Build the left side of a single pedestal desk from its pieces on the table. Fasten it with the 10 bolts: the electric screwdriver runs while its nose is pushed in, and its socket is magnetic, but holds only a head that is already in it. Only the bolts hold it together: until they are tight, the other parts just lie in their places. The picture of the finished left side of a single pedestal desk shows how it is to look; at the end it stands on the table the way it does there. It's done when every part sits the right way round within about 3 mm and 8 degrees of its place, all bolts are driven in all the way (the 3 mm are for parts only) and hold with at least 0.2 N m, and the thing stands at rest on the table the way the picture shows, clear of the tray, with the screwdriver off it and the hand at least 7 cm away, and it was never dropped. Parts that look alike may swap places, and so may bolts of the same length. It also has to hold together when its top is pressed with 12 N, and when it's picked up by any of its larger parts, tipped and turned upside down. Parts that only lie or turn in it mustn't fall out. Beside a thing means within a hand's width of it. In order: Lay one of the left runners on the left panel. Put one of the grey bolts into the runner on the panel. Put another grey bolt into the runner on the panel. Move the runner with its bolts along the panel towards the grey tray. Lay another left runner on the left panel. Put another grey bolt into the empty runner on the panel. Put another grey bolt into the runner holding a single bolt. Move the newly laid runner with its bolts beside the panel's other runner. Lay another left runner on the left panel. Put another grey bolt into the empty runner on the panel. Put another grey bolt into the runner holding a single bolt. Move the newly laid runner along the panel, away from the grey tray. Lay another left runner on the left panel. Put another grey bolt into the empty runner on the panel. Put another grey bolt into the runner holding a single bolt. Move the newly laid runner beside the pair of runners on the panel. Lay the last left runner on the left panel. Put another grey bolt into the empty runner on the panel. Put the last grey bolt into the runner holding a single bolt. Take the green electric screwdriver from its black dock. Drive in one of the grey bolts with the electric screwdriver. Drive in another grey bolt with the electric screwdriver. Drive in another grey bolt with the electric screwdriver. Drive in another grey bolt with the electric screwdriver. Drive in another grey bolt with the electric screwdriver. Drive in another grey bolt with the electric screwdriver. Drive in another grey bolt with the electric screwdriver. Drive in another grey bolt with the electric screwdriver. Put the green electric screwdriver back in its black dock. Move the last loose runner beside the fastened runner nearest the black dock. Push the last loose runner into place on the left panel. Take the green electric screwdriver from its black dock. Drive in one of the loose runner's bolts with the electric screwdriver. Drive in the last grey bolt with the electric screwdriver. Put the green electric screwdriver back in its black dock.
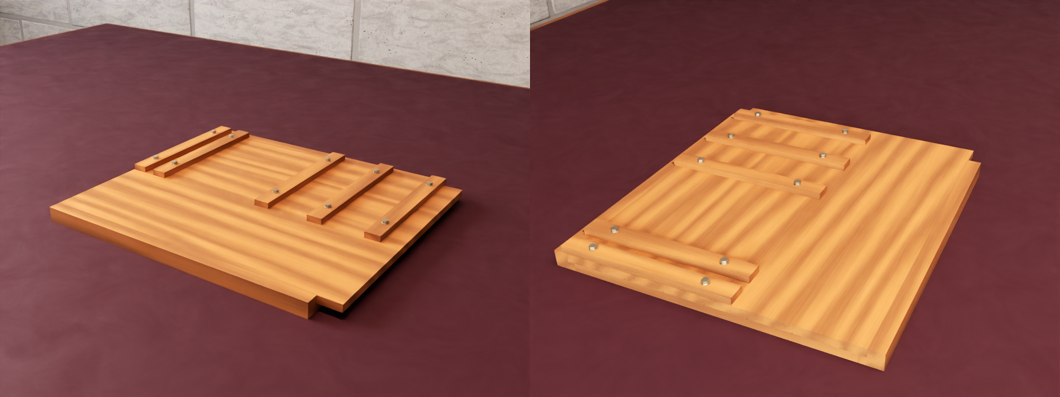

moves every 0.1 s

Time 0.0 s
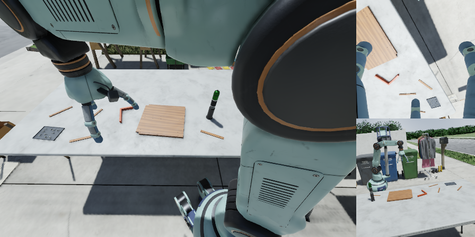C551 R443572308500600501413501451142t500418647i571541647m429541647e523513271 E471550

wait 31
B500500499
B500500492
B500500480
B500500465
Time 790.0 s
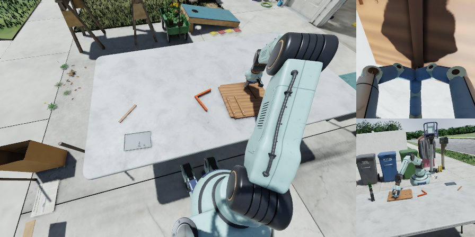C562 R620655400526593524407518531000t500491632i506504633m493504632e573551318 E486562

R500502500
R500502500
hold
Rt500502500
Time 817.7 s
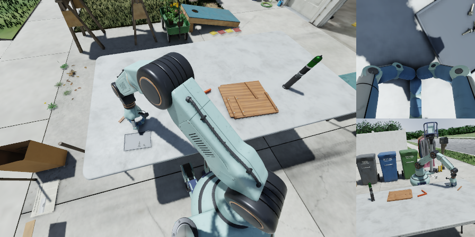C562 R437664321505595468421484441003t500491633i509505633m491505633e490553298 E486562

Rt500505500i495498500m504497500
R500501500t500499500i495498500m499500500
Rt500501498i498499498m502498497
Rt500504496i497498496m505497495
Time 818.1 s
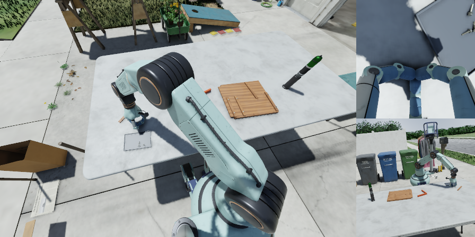C562 R437663321505595468421484441001t500492633i506504632m492505633e490553299 E486562

Rt500504498i497498497
Rt500504498m505497497
R500501500
hold
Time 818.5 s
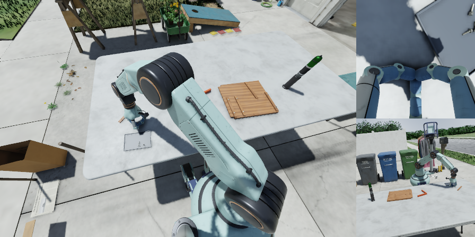C562 R437664321505595468421484441000t500492633i506504631m492505632e490553299 E486562

hold
Ri497499499
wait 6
Rt500504497
hold
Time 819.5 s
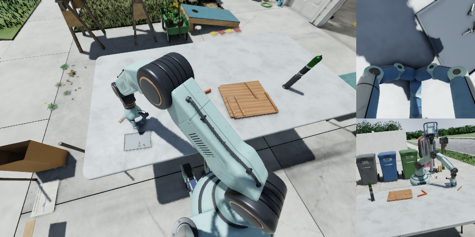C562 R437664321505595468421484441000t500492633i506504631m492505633e490553299 E486562

R500500500
R500499500
R500497500
R500495500501500500500
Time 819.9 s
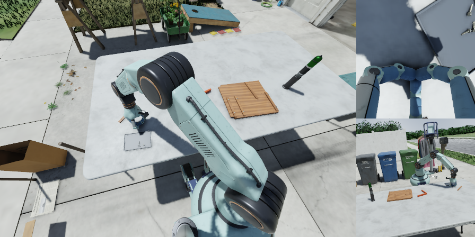C562 R437663321505595468421484441000t500492633i507504632m492505633e490553298 E486562

R500494498506500501500
R501493495512500502500
R502494492518500502500m505497496
R501496490524500502500
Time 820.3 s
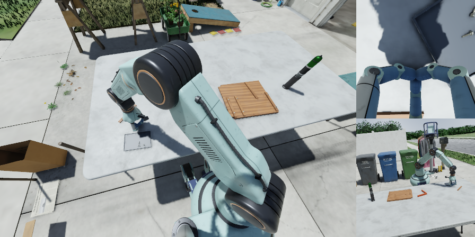C562 R437660319502599489421495439000t500493632i507504632m492505633e493544292 E486562

R501498489526500503500
R501498488527500504500
R501498489525500503500
R500499489521499503500
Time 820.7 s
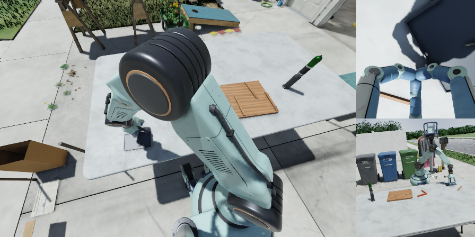C562 R438659315496596526421513440000t500493632i507504632m492505632e494534281 E486562

R500502490511499502500
R500504492
R501502495498501499500
R501500495495501499500
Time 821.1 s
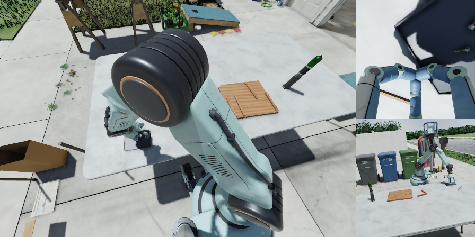C562 R438660312496595529421515440000t500493632i507504632m492505632e493533278 E486562

R501499495495500499500
R501499496496499499500
R500499499499500500500
R499497502502500501500
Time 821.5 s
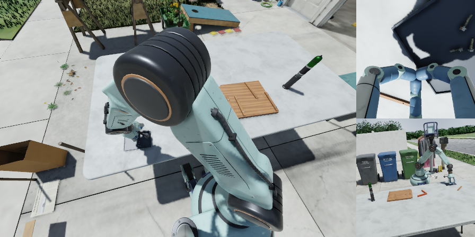C562 R438660311496596526422513439000t500493632i507505633m493505632e493532278 E486562

R500495505506500501500
R500495507509500501500t500503498
R499496504
R499498501502500500500
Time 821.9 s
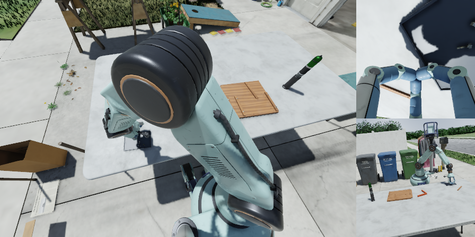C562 R438658313495594534422517440000t500493632i507504633m493505632e494531277 E486562

R500500501501500500500i496497497m505498497
hold
Ri497498497
hold
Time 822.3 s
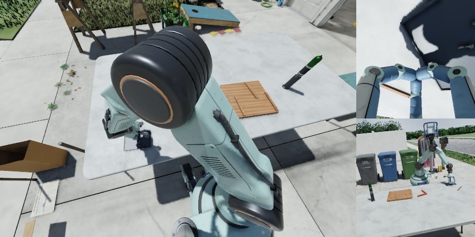C562 R438658313495594535422518441000t500493632i507504633m493505632e493531277 E486562

Ri496498497
hold
Rt500502499
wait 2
Rm504498498
hold
Ri495497496
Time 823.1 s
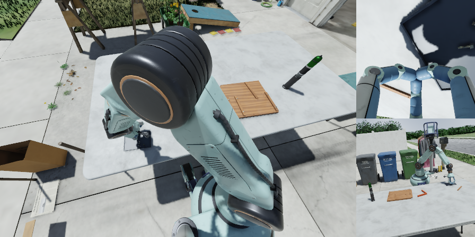C562 R438658313495594535422518441000t500493632i507504633m493505632e493531277 E486562

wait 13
Ri495497495
hold
hold
hold
hold
Rm503498498
hold
Ri494497495
hold
hold
hold
R500498500
R500495500
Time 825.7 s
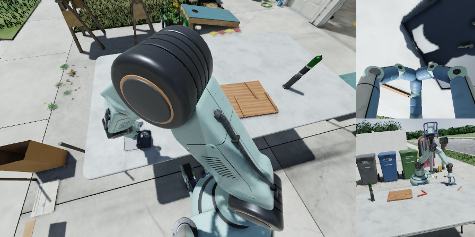C562 R438657313495594535422518441000t500493632i507504633m493505632e494531277 E486562

R503493501500501500500
R507492503
R511491506500502500500
R515491508500503500500
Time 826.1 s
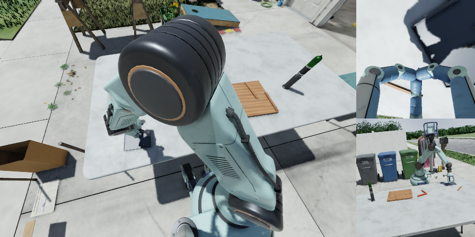C562 R441654315495593535420518443000t500493632i507504633m493505632e497529277 E486562

R520493510499503500500
R525495512499504500500i494497494
R528497513499504500500
R529498514500504500500
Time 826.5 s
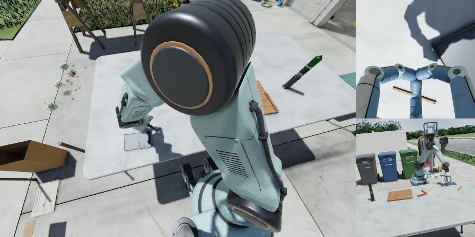C562 R453652320497594534417516447000t500493632i507504633m493505632e504525278 E486562

R529499514500505500500
R530500514499505499500
R530499515499505499500
R529499514500505500500
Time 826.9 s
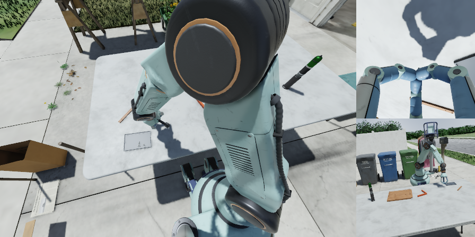C562 R466651327499594533413516453000t500493632i507504633m493505632e510522281 E486562

R529500514500504500500
R530500514500504499500
R530499514500505499500
R530498514499505500500
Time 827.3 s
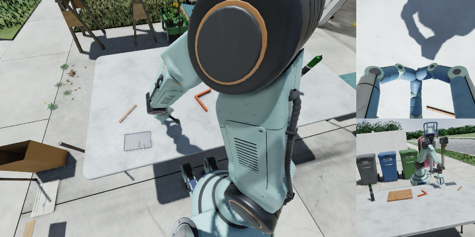C562 R479651333502594533410516459000t500493632i507504633m493505632e516520282 E486562

R529499514499505500500
R530500514500505499500
R530500514500505499500
R529499514500504500500
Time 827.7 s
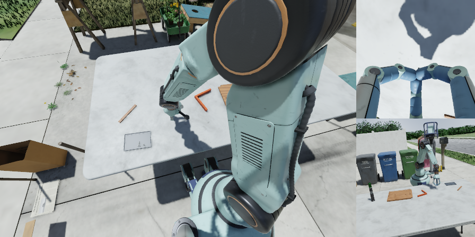C562 R492651339504595532407516465000t500493632i507504633m493505632e522519284 E486562

R530499515500504500500
R530500515500505500500m503499498
R529500514500505499500
R529499514500505499500
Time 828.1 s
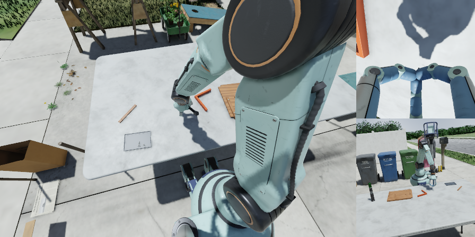C562 R506651345506595531405516472000t500493632i507504633m493505632e527519286 E486562

R529499514500505500500t500501500
R529499514500505500500
R530499515500504499500
R530499515500504499500
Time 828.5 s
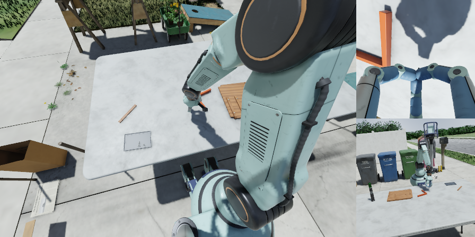C562 R519650352509595530404516478000t500493632i507504633m493505632e532519288 E486562

R530499515500505500500
R529499514501505500500
R530500514501505499500
R530500514500505499500
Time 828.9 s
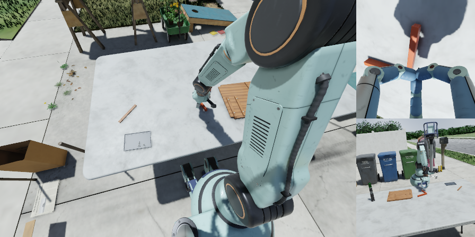C562 R532650358511595530402516486000t500493632i507504633m493505632e536520291 E486562

R530499515500505499500
R529499514500504499500
R530499514500504500500
R530499514500505500500m503499499
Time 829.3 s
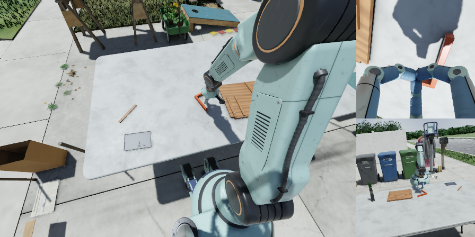C562 R545650364513595529402516493000t500493632i507504633m493505632e540521294 E486562

R530499515501505499500
R529499514501504499500
R529498515500505500500
R530498515500505500500
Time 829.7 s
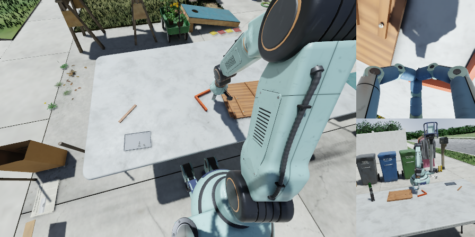C562 R558650371515595528401516500000t500493632i507504633m493505632e545523297 E486562

R530499515501505499500
R529499515501504499500
R530499515500504499500
R530499514500505499500
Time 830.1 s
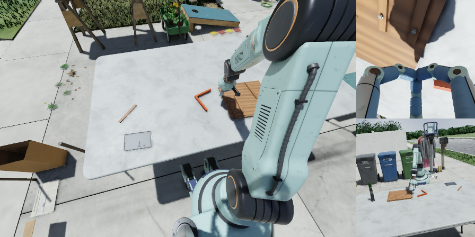C562 R572649377518595527402517506000t500493632i507504633m493505632e550526301 E486562

R530499514501505500500
R530499515501505500500
R530500514501504499500
R530499514501504499500
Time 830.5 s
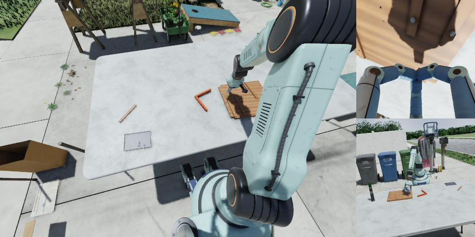C562 R585649383520594527402517513000t500493632i507504633m493505632e555530305 E486562

R530499514501505499500
R529499514501505499500
R530500514501505500500
R530500514501504500500
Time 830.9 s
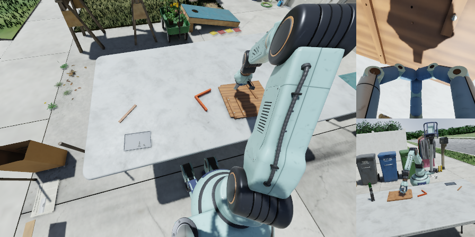C562 R599649390522594526404517521000t500493632i507504633m493505632e561535309 E486562

R529499514501504499500
R529499514501505499500
R528501514500505499500
R527502514501504499500
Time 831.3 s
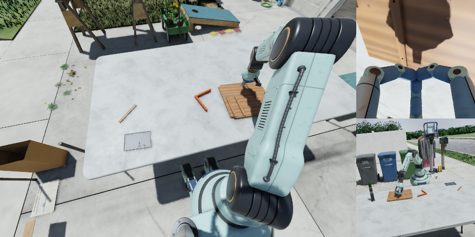C562 R611649396525594524406518528000t500493632i507504633m493505632e567542313 E486562

R523503511501503499500
R519504508501503500500
R513506507501502500500
R509507505
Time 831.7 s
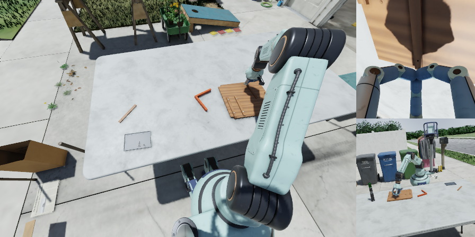C562 R619651399526593524407518531000t500493632i507504633m493505632e572548316 E486562

R505506502
R502504501
R500503500
hold
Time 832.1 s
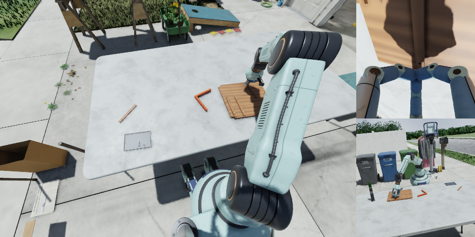C562 R620653400526593525407518531000t500493632i507504633m493505632e572549317 E486562

hold
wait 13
R501502500
R502505500
R502506500
